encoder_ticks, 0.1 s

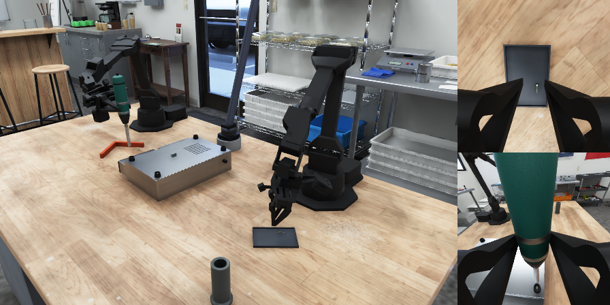R joints 32 20 83 78 62 85, 425 -40 259, -10 95 -29, 100 10 -2, 37. L joints -11 -9 136 10 49 113, 329 497 52, 11 -11 -99, -76 -65 -1, 29. Camera 943 953 587, -64 -65 -41, -71 71 -2
2407,2278,2995,2930,2753,3010,37,1922,1944,3595,2158,2601,3333,29

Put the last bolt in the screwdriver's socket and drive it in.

2407,2278,2995,2930,2753,3010,27,1893,1931,3625,2155,2589,3342,33
